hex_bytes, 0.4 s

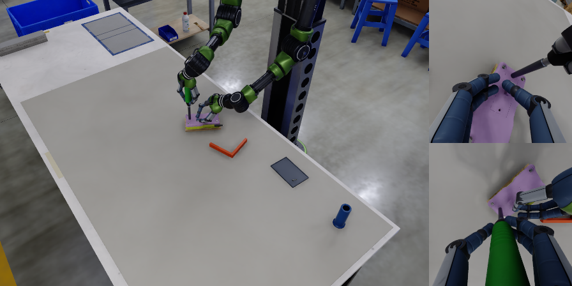R -126 1072 1298, 1 100 -2, 87 -2 -50, 16, tips 0 -17 145, 12 16 146, -12 17 146. L -76 1159 1270, -70 72 -5, -42 -34 84, 4, tips 0 11 145, 12 -9 146, -12 -10 146. Base. Camera 1995, 0 73 69, 100 0 0

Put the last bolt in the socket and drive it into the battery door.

800800800800800800FD98008008008008008008008008007D87F8832800800800F91800800800800800800800800800800800800
